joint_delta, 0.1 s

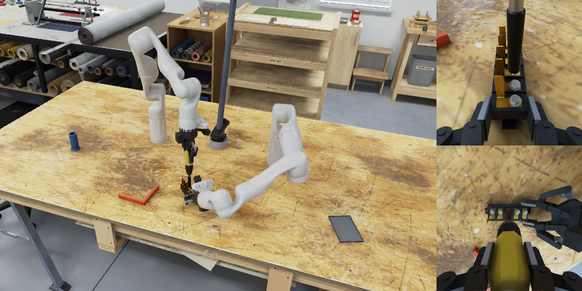R joints 19 37 -38 82 23 68 76, 439 6 202, 0 1 -100, 69 72 1, 31. L joints -16 93 -73 64 25 78 102, 480 40 24, -59 -61 -52, -72 70 0, 36. Camera 1671 512 1078, -81 -25 -53, -31 95 3

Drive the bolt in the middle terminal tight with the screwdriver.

R500504501505502492499469 L499502503502505494502490
